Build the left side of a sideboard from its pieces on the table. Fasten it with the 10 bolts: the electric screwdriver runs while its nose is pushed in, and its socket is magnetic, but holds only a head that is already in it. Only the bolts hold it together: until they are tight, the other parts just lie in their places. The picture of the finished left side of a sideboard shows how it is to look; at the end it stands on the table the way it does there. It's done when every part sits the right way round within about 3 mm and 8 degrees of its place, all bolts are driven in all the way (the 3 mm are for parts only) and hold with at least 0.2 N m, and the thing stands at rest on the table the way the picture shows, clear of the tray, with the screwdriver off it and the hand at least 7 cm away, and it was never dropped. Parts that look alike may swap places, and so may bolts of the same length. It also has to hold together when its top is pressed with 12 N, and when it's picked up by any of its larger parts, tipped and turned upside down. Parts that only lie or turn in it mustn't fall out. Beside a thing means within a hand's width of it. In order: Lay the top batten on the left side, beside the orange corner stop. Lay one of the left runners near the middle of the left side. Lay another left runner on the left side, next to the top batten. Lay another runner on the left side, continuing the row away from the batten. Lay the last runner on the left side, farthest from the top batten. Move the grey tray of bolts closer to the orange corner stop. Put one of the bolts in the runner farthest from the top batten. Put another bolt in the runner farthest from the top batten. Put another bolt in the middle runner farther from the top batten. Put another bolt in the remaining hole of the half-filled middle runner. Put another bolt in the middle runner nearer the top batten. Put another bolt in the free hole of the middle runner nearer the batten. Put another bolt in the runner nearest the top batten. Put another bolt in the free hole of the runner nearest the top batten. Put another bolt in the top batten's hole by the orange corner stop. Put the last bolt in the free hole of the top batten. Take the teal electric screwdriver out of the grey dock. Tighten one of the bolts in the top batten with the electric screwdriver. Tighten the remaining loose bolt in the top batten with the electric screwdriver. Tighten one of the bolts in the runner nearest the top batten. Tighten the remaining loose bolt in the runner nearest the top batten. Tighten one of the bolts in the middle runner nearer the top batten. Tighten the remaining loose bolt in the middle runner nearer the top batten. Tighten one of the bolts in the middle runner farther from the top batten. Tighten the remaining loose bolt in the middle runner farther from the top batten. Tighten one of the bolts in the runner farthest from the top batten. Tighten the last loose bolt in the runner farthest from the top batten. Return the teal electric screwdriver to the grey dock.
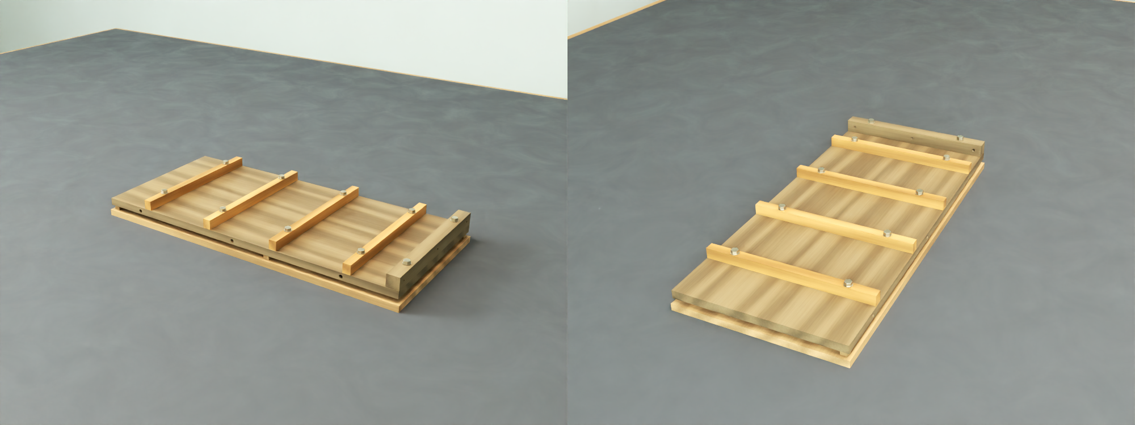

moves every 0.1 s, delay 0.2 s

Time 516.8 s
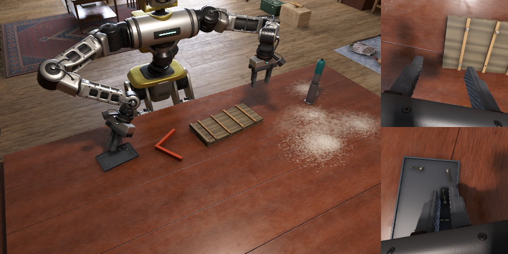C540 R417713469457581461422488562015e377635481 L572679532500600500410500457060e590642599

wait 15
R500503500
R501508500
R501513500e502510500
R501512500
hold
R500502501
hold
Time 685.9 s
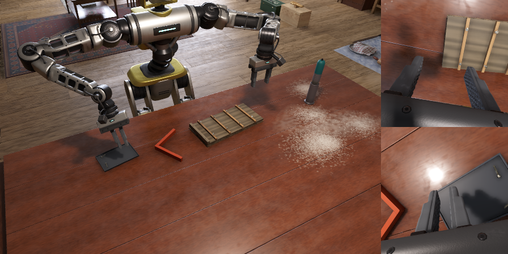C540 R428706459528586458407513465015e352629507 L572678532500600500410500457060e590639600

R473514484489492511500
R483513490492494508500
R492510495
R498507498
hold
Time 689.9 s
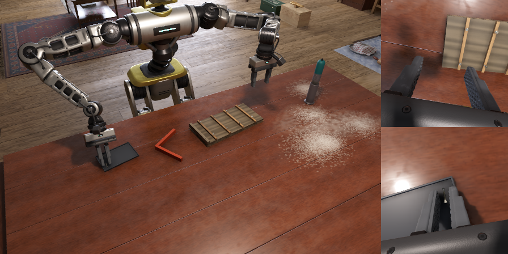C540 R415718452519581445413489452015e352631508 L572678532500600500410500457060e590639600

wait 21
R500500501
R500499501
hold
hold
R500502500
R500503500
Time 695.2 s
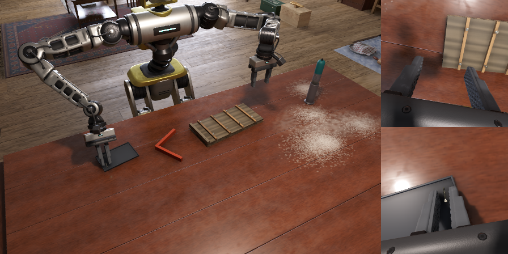C540 R415718452519581445413488452007e352631508 L572678532500600500410500457060e590639600

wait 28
R500501501
R500498501
R502493501501501499500
R507486502503502497500
R514482504506504494500
R524480507510508490500
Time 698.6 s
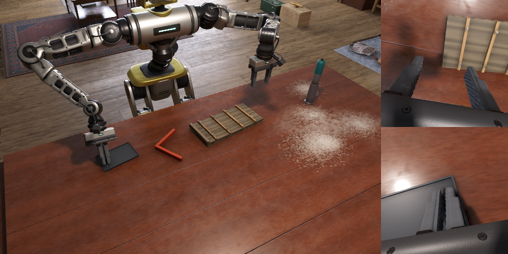C540 R416716452520582446412490453006e351630508 L572678532500600500410501457060e590639600

R535480510514511487500
R542483513517513484500
R546486514520515483500
R547488514522516484500
R548490514522516485500
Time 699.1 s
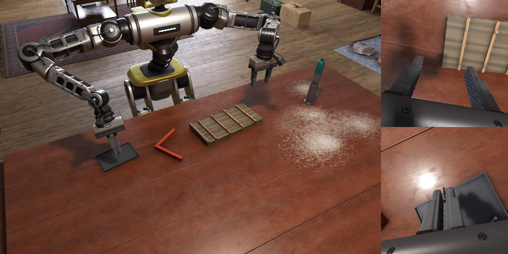C540 R431706457529587459407516468006e353632506 L572678532500600500410501457060e590639600

R548491515523516486500
R548492515524516487500
R547493515525516489500
R547495515526516490500
R547497514526516492500
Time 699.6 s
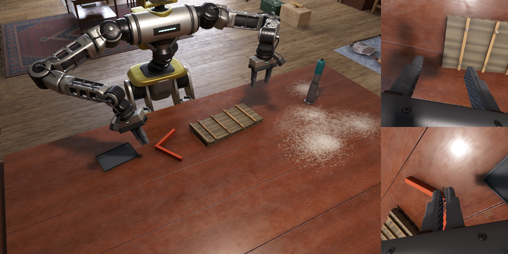C540 R456701465545588486412546511006e364645495 L572678532500600500410501457060e590639600

R547499514527515494500
R548500514527515495500
R549502515528515496500
R548505515528514498500e541519491
R545508514527512500500
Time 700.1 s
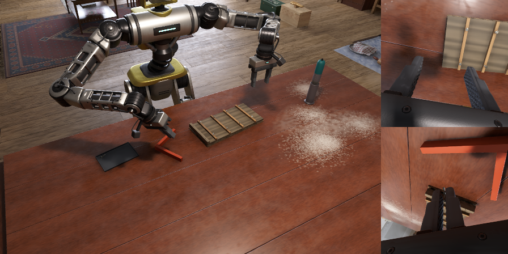C540 R482699473557581515428539558006e383659486 L572678532500600500410501457060e590639600

R539511511524510500500
R531513509520508500500
R521513506513506501500
R512511504507504501500
R504508502
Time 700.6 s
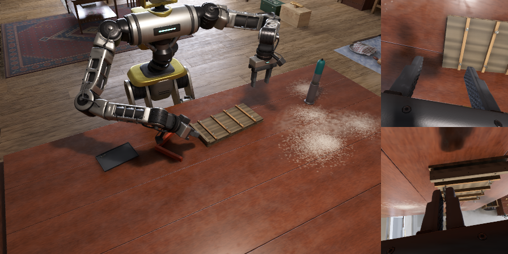C540 R505704479563568538444505583006e403669484 L572678532500600500410501457060e590639600

R500505500
hold
R500501500
hold
hold
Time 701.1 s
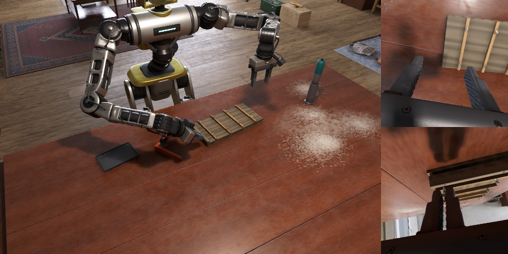C540 R508708480564566540447500585006e406671485 L572678532500600500410500457060e590639600

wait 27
R504502503501500500500
R510503507502500501500
R511504508
R506502504500500501500
hold
hold
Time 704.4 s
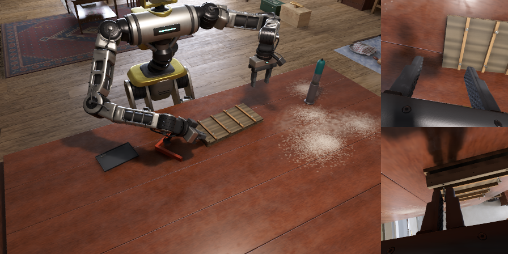C540 R511709483563566541447498585006e409672486 L572678532500600500410500457060e590639600

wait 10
R500501500 L500501500
R500503500e501505502 L500503500
R500506500 L500506500
R500507500e500508501 L500507500e500507500
R500505499 L500505500
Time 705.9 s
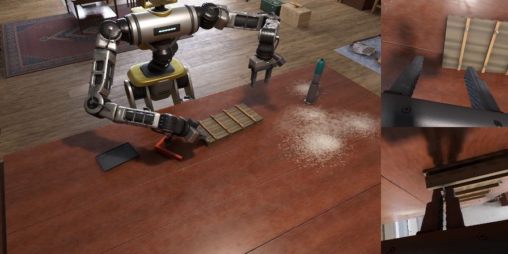C540 R511710483563566541447498584006e410673486 L572679532500600500410500457060e590640600

R500502500 L500503500
R500500500 L500500500
hold
hold
hold
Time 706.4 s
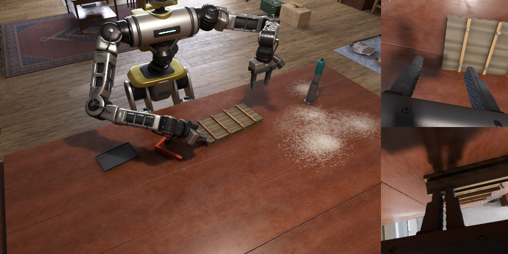C540 R511712483563566541447498585006e410675486 L572681532500600500410500457060e590641600

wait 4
R500500500500500500514
R500500500500500500505
hold
hold
hold
